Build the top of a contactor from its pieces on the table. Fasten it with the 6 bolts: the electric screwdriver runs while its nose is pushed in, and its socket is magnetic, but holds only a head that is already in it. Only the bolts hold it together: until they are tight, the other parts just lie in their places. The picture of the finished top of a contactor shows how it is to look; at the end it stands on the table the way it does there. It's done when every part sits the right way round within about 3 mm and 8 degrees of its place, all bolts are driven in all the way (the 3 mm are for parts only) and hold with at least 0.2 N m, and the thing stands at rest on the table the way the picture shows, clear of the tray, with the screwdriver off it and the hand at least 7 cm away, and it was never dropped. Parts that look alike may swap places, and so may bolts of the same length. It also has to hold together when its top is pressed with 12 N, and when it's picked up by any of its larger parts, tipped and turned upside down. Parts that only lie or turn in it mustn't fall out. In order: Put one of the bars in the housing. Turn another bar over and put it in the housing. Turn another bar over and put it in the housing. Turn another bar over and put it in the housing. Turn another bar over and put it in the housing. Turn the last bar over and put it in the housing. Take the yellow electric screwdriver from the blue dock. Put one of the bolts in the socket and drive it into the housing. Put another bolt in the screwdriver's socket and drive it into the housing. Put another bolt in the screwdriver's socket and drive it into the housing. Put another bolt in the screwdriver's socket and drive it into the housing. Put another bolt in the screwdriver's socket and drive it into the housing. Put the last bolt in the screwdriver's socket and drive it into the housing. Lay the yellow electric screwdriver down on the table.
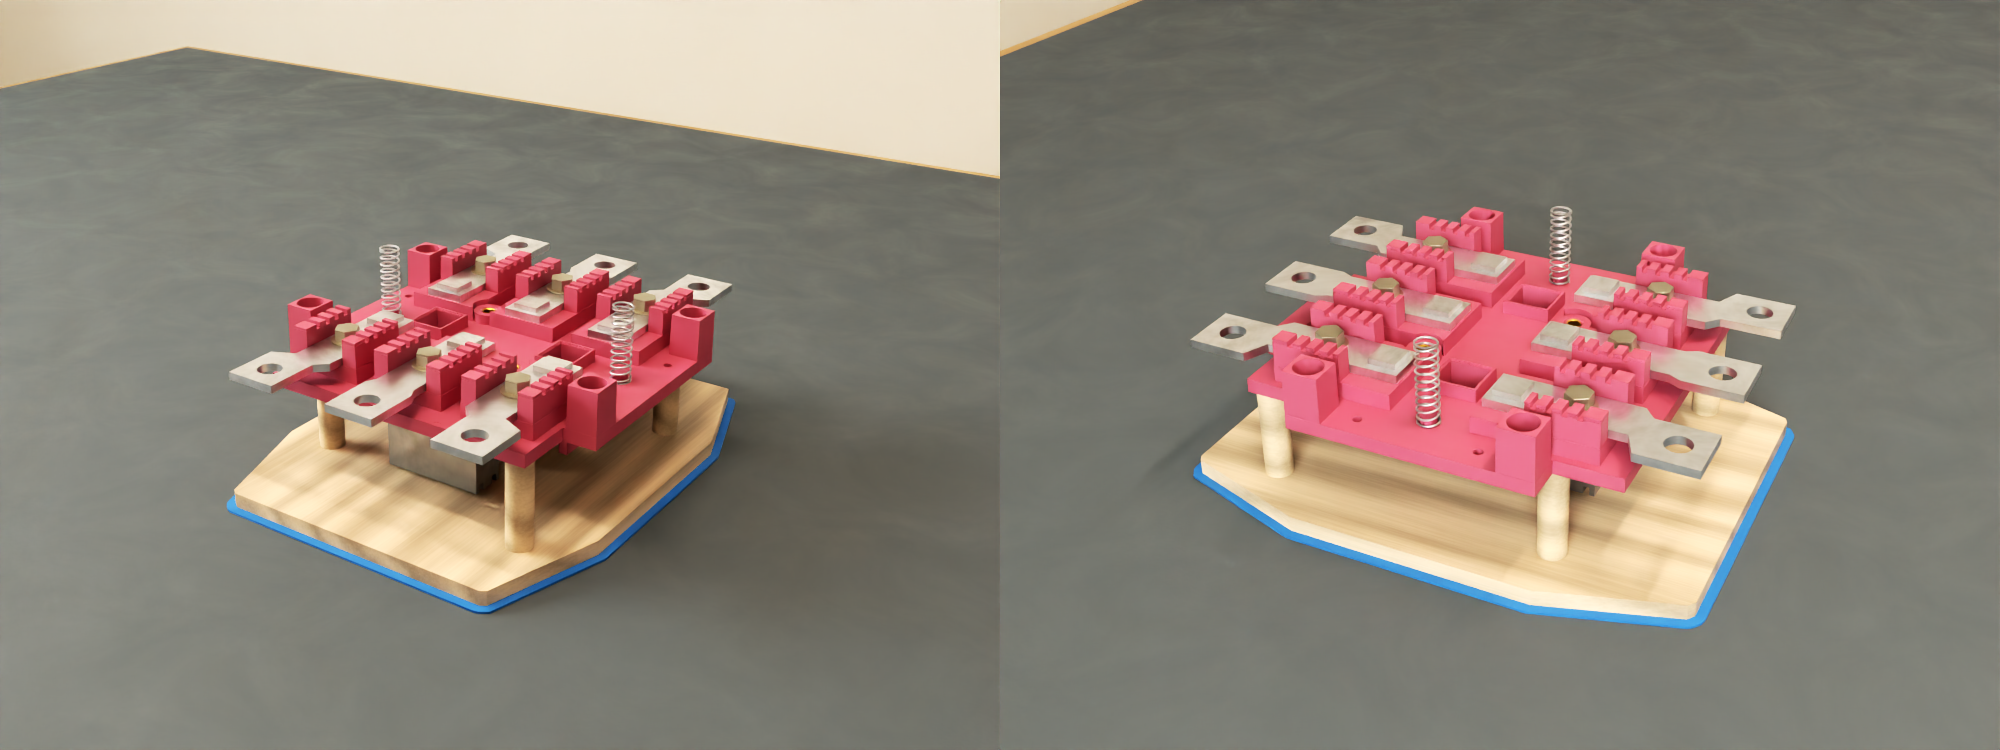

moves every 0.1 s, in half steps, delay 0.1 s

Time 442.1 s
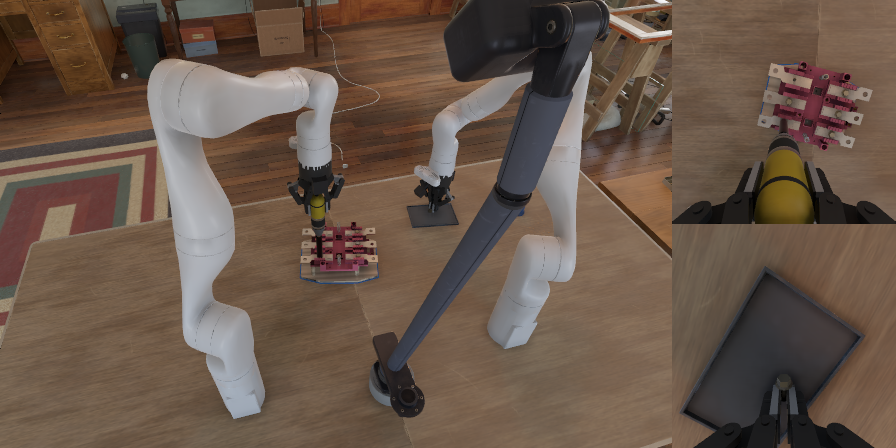C546 R579748509500600500439500579005e622611476 L490691447500600501597500525036e456579382

R489456485494502509500 L500500498
R476450468487502522500 L502482498
R458450448478504536500 L514452501
R445458431470506549500e619542496 L532426503
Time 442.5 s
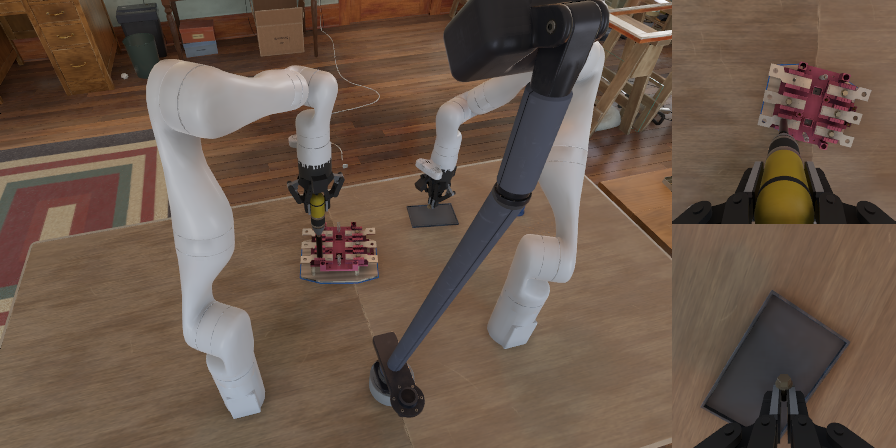C546 R576740506493600496439499579005e628608471 L490689447500600501597500525036e456579382

R438462422464508554500 L557418510
R438458422464506556500 L575432513
R435456419464506556500 L587440514
R435456421464506556500 L587440514
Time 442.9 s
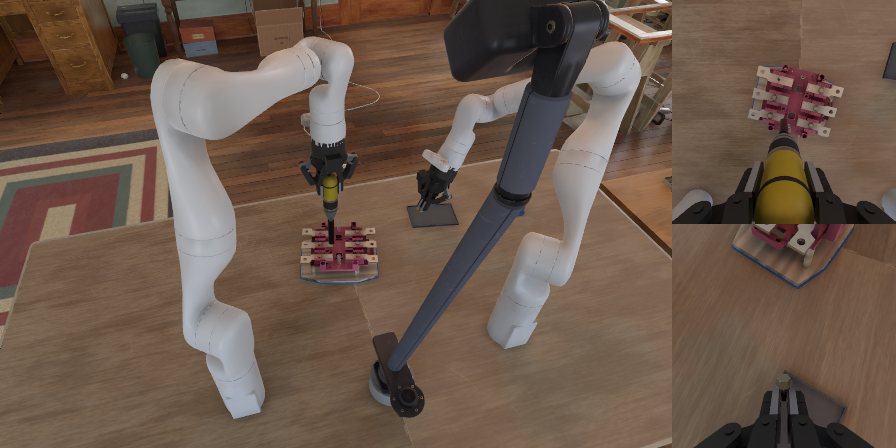C546 R566732493464591479444496582005e651617471 L498676449500600502597499525036e458580383

R437458422464506556500 L589440514
R440458422462504555500 L591440517
R441456420462504555500 L591438517
R440456422465504552500 L582444517
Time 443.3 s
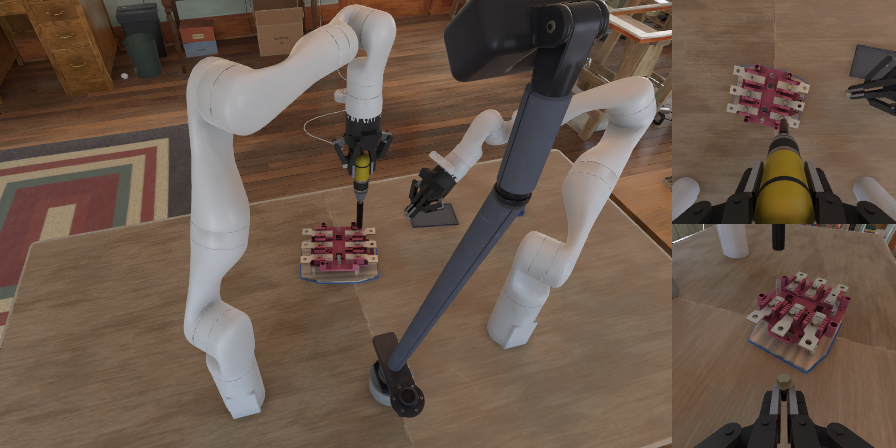C546 R552723475430559460449497586005e670640473 L519662452500600501597500524036e468583391

R444464435471504541500 L571468513
R449474449479502530500 L553494511
R458486465489500516500 L529516506
R470494477 L511522504
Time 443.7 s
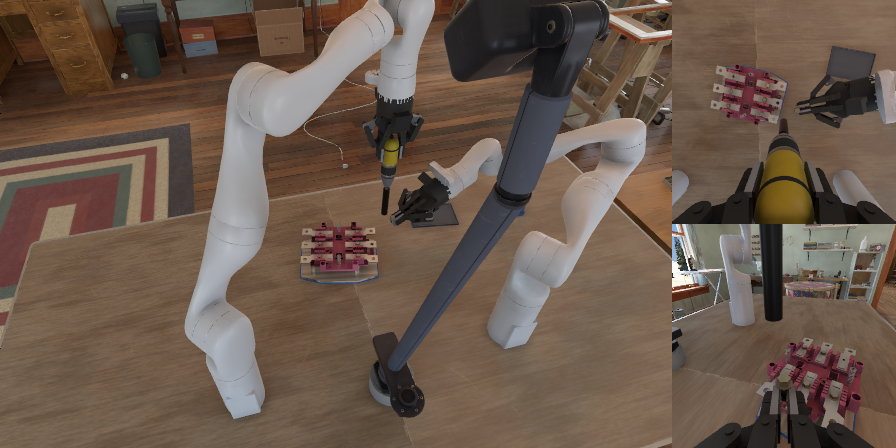C546 R540715461416527453451500587005e678667476 L534656455500600501597500524036e479590399

R486498491 L502516500
hold
hold
R500500500
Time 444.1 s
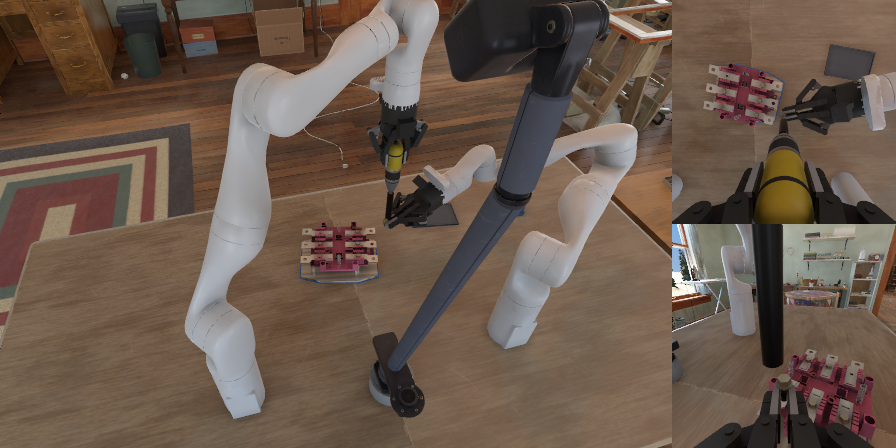C546 R536714458416524452451501587005e677670478 L536659455500600501597500524036e479590399

hold
hold
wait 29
R501496496
R503494495
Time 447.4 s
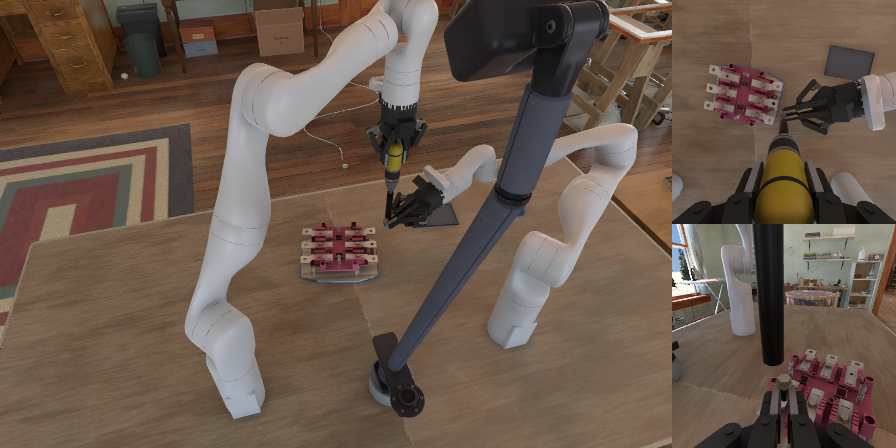C546 R536714458416524452451501587005e677670478 L535659455500600501597500524036e479590399

R504492493
R503492495
R504492493
R503490495
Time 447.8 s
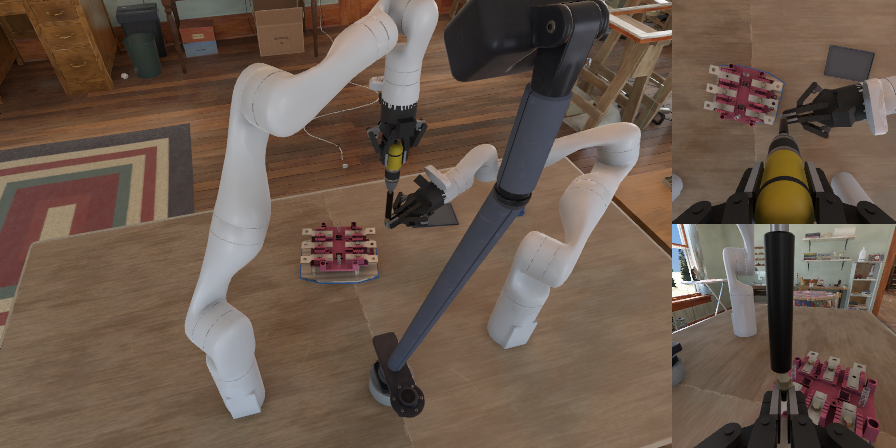C546 R537713457416524452451501587005e677669477 L535659455500600501597500524036e479590399

R501488496
R500488500
R502490500
R502492500
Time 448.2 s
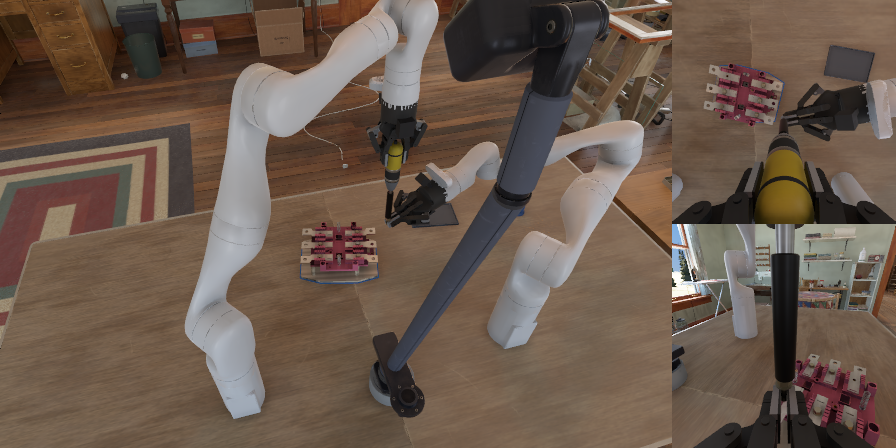C546 R537710456416524452451501587005e678667477 L535659455500600501597500524036e479590399

R500494500
R500494500500500502500
R500492500
R500492502
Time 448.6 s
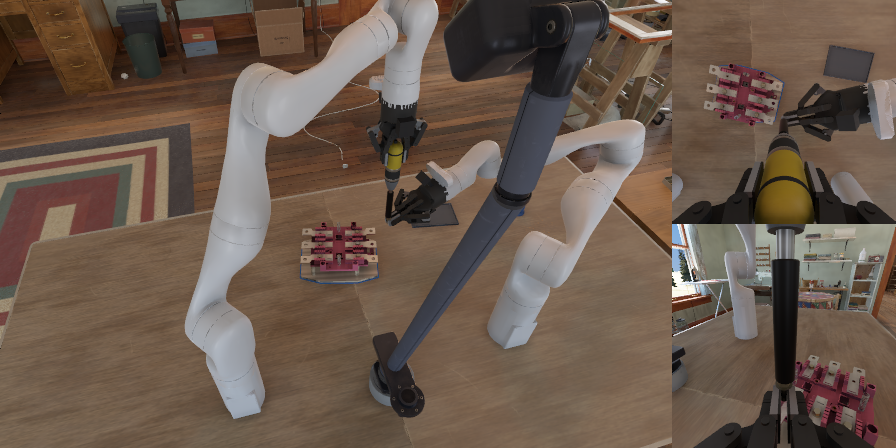C546 R538710456416524452451500587005e678666476 L535658455500600501597499524036e479590399

R498490500
R498490500
hold
R500492500
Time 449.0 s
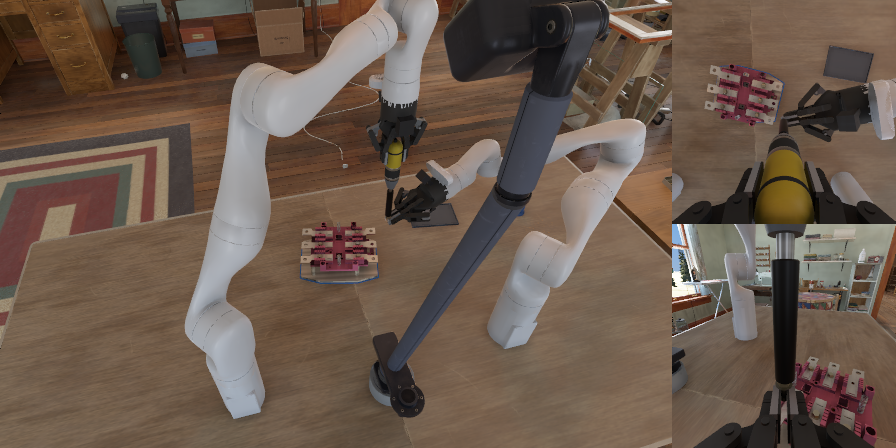C546 R537708456416524452451500587005e678665476 L535658455500600502597499524036e479590399

hold
hold
R500496500
hold
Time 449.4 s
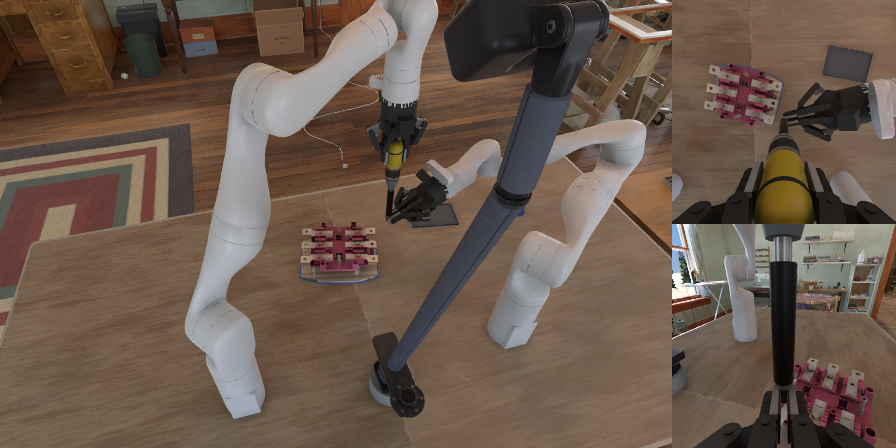C546 R537708456415523452451500587005e678666476 L535658455500600502597499525036e479590399

R500500500
hold
R500502500
hold
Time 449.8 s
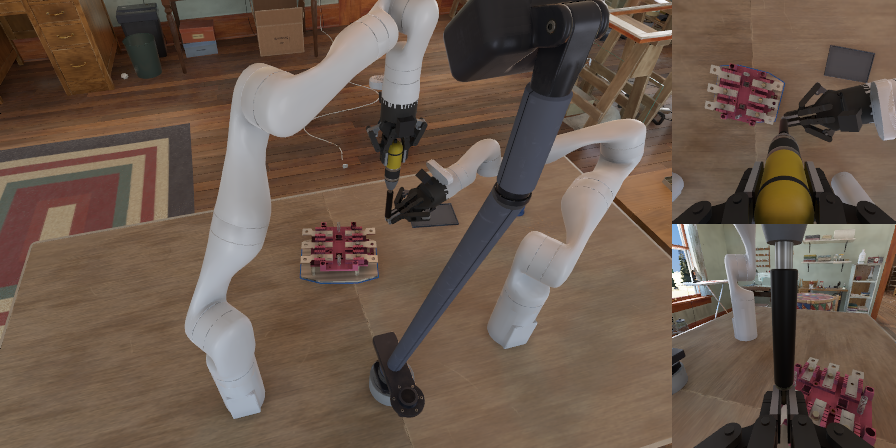C546 R537708456415524452451500587005e678665476 L535658455500600501597500524036e479590399

hold
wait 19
R500498500500500500514
R500498500500500500512
hold
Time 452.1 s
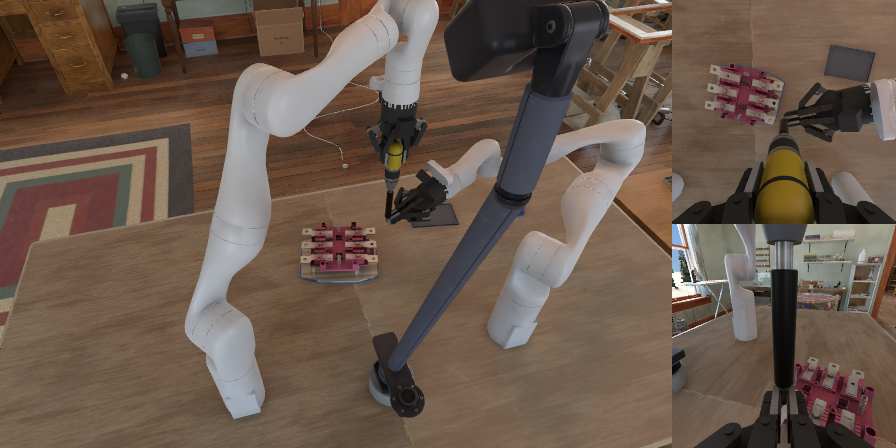C546 R537708456415524452451500587005e678665476 L535658455500600501597500524036e479590399

hold
hold
R509502506 L500482498
R522500513 L498472500
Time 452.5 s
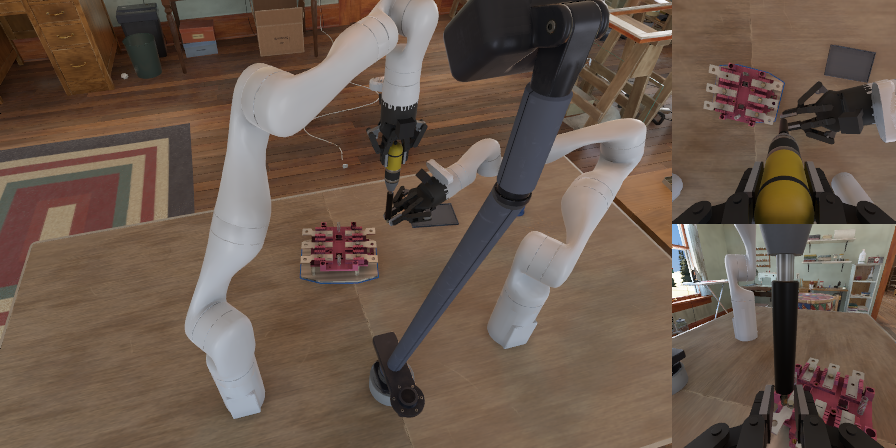C546 R537708456416524452451500587018e678665476 L535659455500600501597500524036e479590399

R542492525 L491462502
R558478534 L478460508
R569462541 L454484517
R571450541 L428514524
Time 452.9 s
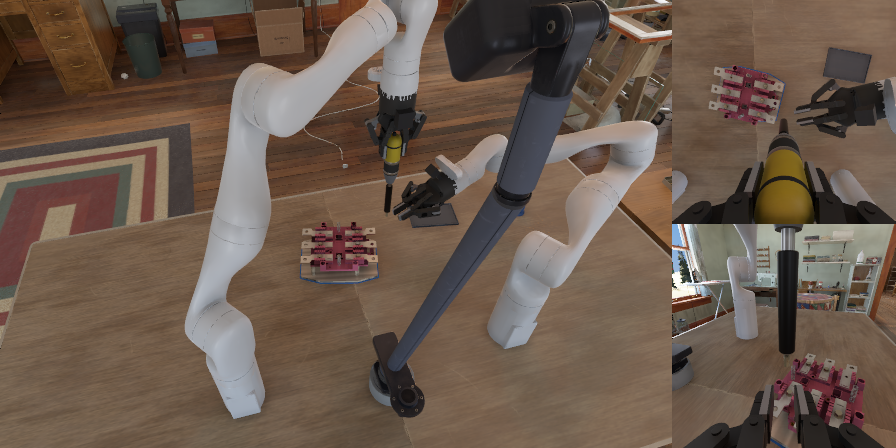C546 R543707460415524452451500587018e683663471 L534654455500600501597499524036e479590400

R566444538 L412536529
R560442535 L410540530
R546452526 L412540529
R531470519 L412542529
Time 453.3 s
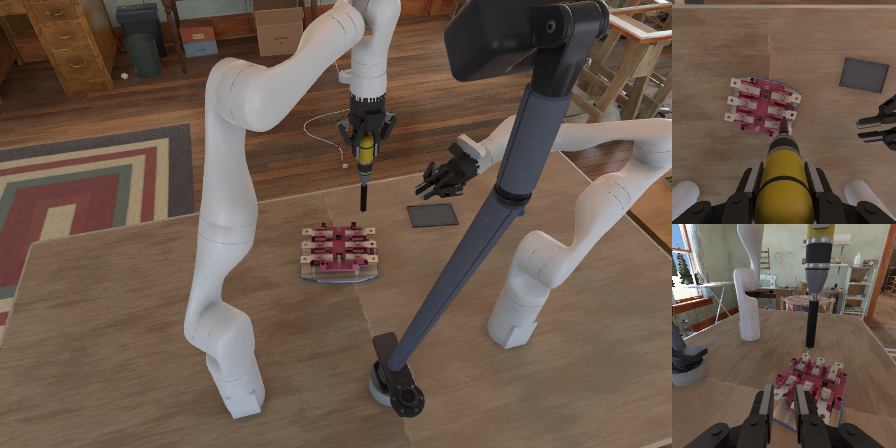C546 R559695469415524453451500587018e689656462 L517659461500600501597499524036e469586397

R512486509 L412540529
L413542527
R500500500 L426546522
L446548515
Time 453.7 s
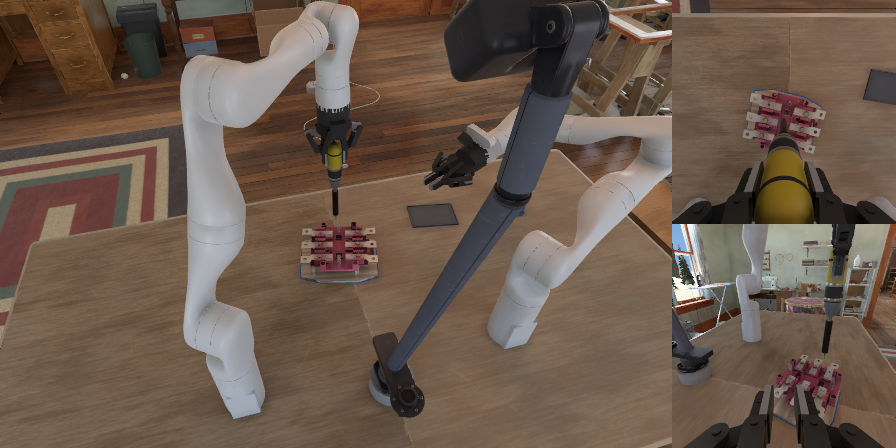C546 R563691471415524452451500587018e690653460 L501667466500600501597499524036e461584396

L467552510
L482550507
L493544503
L498532502
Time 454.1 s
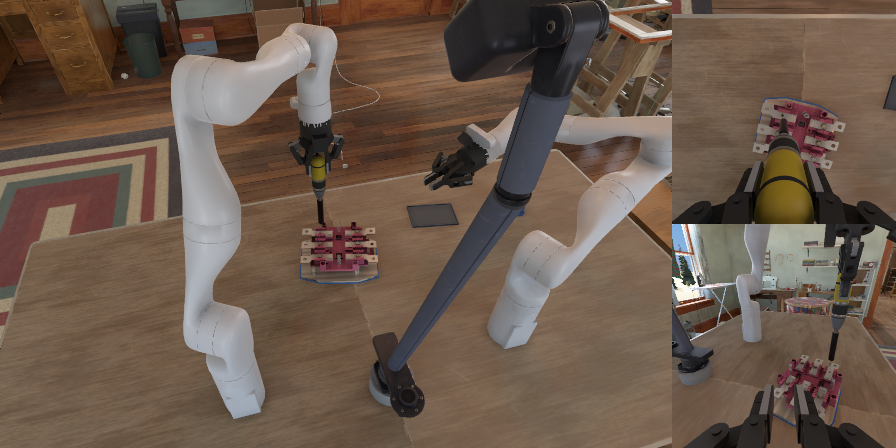C546 R563691471415524452451500587018e690654460 L491678469500600501597499524036e459585397

L500518500
hold
L500498500
hold
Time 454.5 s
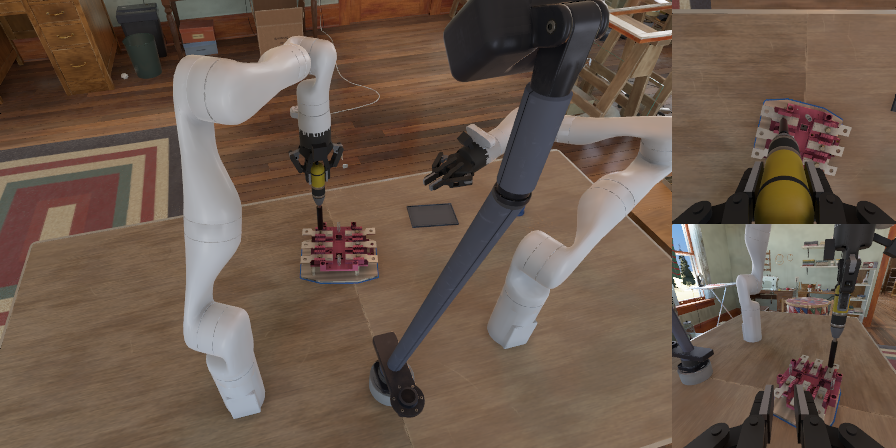C546 R563691471415524452451500587018e690654460 L490684470500600501597500525036e459585398

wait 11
L500500500
hold
L498502502
L498502502
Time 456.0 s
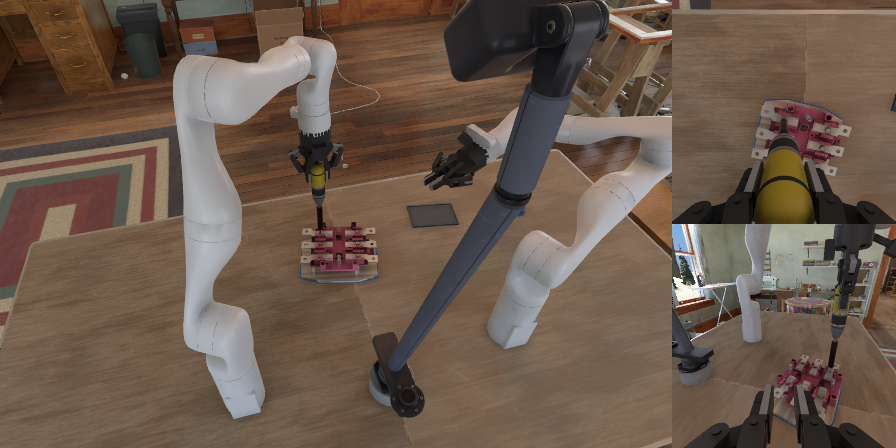C546 R563691471415524452451500587018e690654460 L490684470500600501597499524036e459585398

L500504502
L502502500
L500502498
L500504498
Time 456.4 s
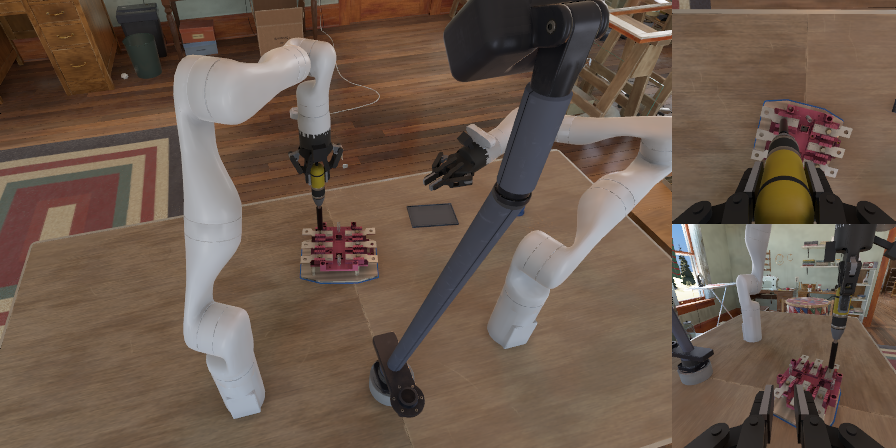C546 R563691471415524452451500587018e690654460 L490685470500600501597500525036e459585399

L500506498
L500506500
L500504500
hold
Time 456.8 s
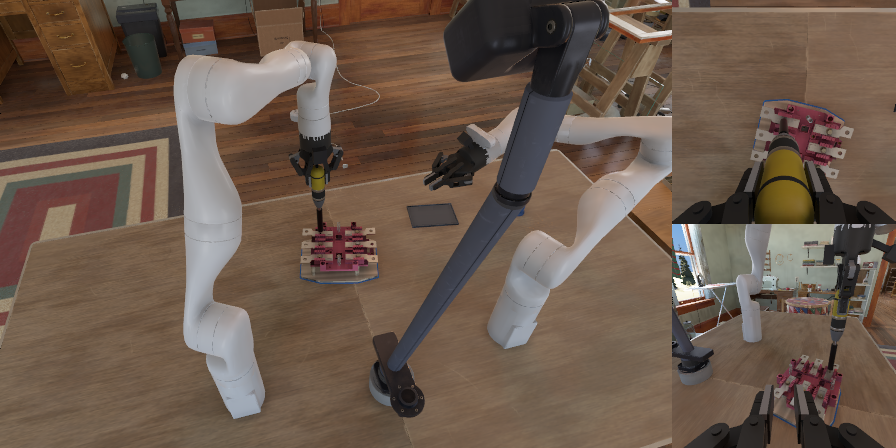C546 R563691471415524452451500587018e690654460 L490687470500600501597499524036e459585399

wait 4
L500498500
L500504500
L500510500
L500512500
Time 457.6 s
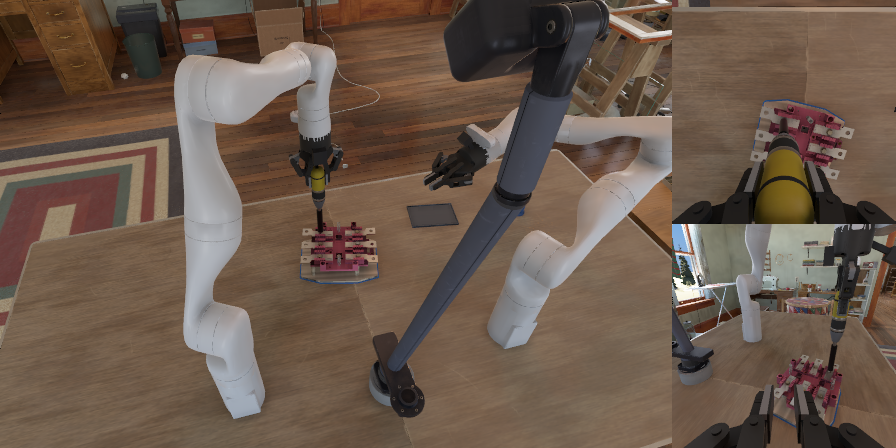C546 R563691471415524452451500587018e690654460 L490688470500600501597499524036e459585399

L500514500
L500518500
L500516500
L500516498
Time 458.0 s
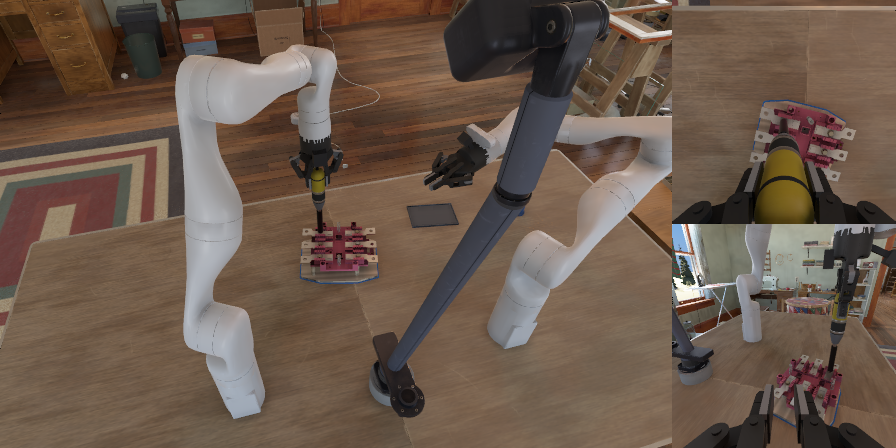C546 R563691471415524452451500587018e690654460 L490689470500600501597500524036e459586400

L500516498
L500518498
hold
L500518500
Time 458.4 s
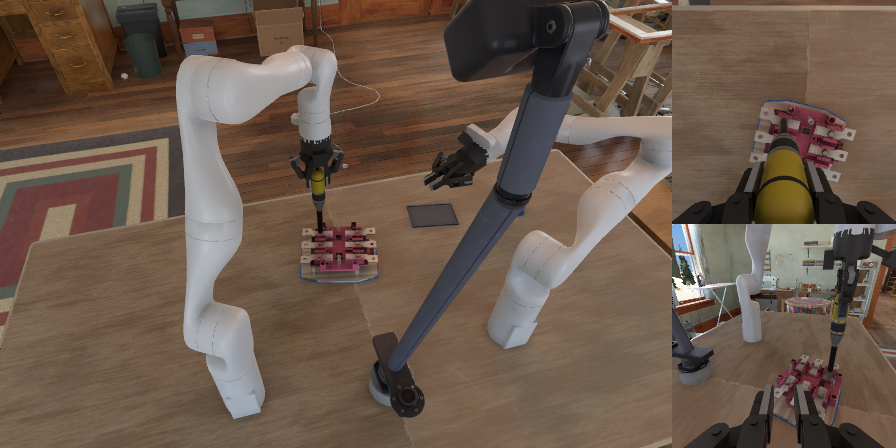C546 R563691471415524452451500587018e690654460 L490689470500600501597500525036e459586400

hold
L498518500
L498518498
hold
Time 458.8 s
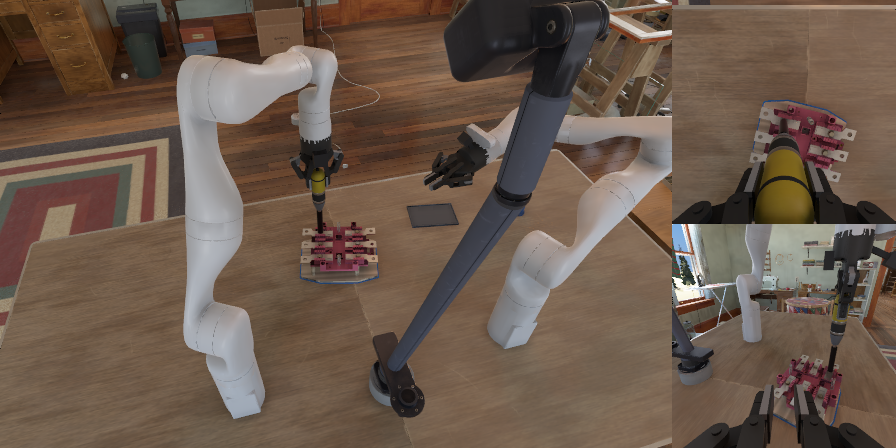C546 R563691471415524452451500587018e690654460 L490690470500600501597500524036e459586400

hold
hold
L500518498
hold
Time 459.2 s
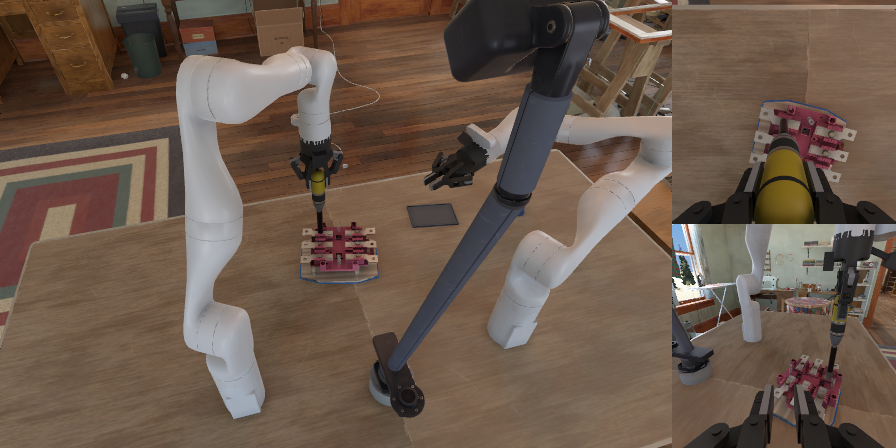C546 R563691471415524452451500587018e690654460 L490690470500600501597500525036e459586400

hold
L500518500
hold
L500518500
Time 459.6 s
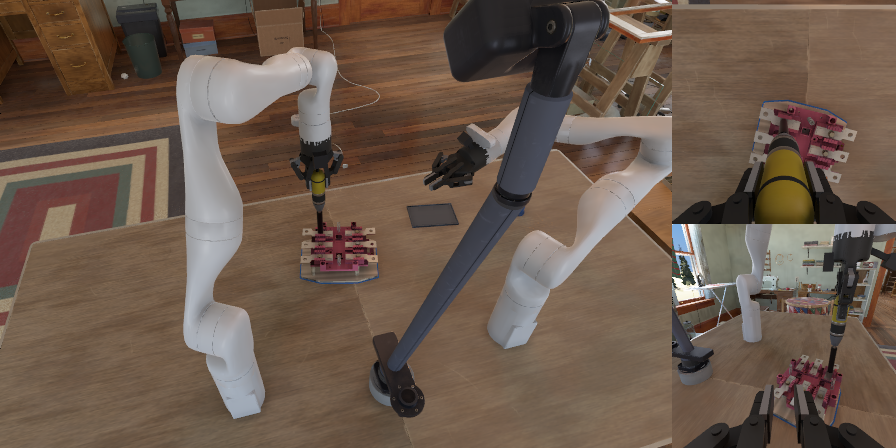C546 R563691471415524452451500587018e690654460 L490690470500600501597500525036e459586400

hold
L500518498
hold
hold
